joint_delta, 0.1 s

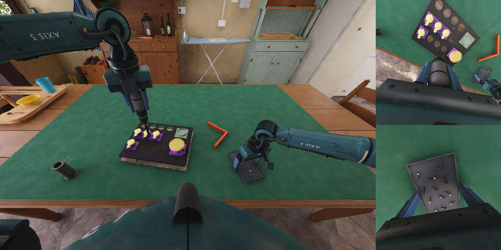R joints 70 59 -94 110 -108 74 -141, 400 -264 16, -1 0 -100, -26 97 0, 96. L joints 116 39 -101 101 -70 91 -105, 449 158 291, 1 0 -100, 26 -97 1, 35. Torso joints 363. Base. Head 0 44. Camera 112 0 535, 72 0 -70, 0 -100 0

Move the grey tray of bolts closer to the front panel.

R501501501501500501501490 L501501501502501501501490 B500500500
